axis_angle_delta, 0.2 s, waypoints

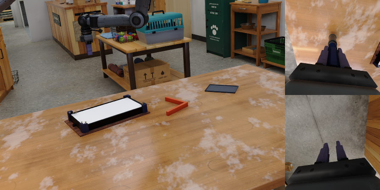R 508 -244 132, 5 -5 -100, -70 71 -7, 26. L 392 698 166, 0 1 -100, -71 -70 0, 30. Base. Camera -715 1507 583, 42 -84 -35, -91 -41 -10

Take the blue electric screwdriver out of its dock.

right position: 0.0 0.0 0.0
left position: -0.1 -0.1 0.0; rotation: -0.70 0.64 -0.33 0.1; gripper: 0.0
